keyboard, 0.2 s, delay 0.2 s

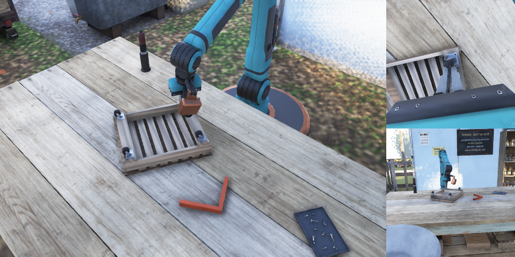R -46 799 1012, -6 98 18, 95 0 30, 6. Base. Camera 889, -1 68 73, 100 1 0

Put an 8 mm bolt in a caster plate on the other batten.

> f1 x3
